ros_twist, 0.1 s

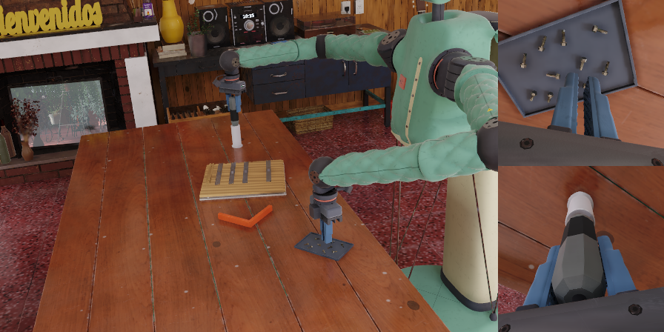R 674 -585 933, 0 0 -100, 70 -71 0, 34. L 572 363 803, 0 0 -100, -17 99 0, 8. Camera 1000 1741 1659, -14 -91 -39, -98 19 -8

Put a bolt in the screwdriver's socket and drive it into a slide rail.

right_twist: {linear: {x: 0.000, y: 0.000, z: 0.000}, angular: {x: 0.00, y: 0.00, z: 0.00}}
right_gripper: {position: 0.000}
left_twist: {linear: {x: -0.007, y: -0.005, z: -0.050}, angular: {x: 0.00, y: 0.00, z: 0.00}}
left_gripper: {position: 0.009}
